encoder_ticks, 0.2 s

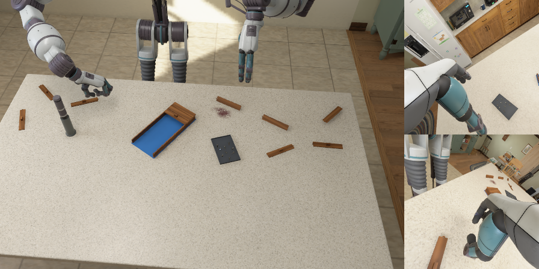R joints 13 60 -31 118 85 -67 -70, 375 -249 70, 1 0 -100, -18 98 0, 17, tips 24 32 133, 26 85 135, 8 54 93. L joints 20 69 7 130 63 -88 34, 520 417 440, 0 -1 -100, -100 0 0, 119, tips 21 14 152, 30 -130 154, 6 -130 154. Torso joints 561. Base. Camera 1633 339 1376, -63 -4 -77, -8 100 1
2194,2731,1693,3393,3018,1285,1257,17,24,32,133,26,85,135,8,54,93,2280,2833,2129,3523,2768,1049,2438,119,21,14,152,30,-130,154,6,-130,154,561,0,0,2048

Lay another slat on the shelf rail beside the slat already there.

2181,2776,1706,3357,3091,1254,1128,16,24,32,133,26,85,135,8,54,93,2282,2834,2128,3523,2767,1049,2438,119,21,14,152,30,-130,154,6,-130,154,561,0,0,2048
